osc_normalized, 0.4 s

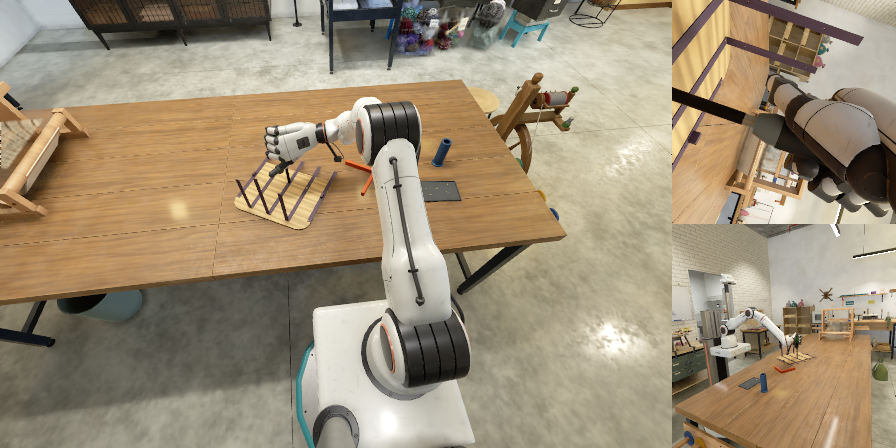R 767 300 152, 62 73 -31, -73 67 12, 0, tips 92 136 112, 31 60 107, 7 55 87, -17 59 82, -41 64 74. Base. Camera 11 149 789, 53 -6 -85, -12 -99 0

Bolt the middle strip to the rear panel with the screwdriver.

[0.001, -0.001, 0.012, -0.010, 0.009, 0.003, 1.00, 0.000, 0.000, 0.000, 0.000, 0.000, 0.000, 0.000, -0.003, -0.019, 0.000, 0.000, 0.000, 0.000, 0.000, 0.000, 0.000, 0.000, 0.000]
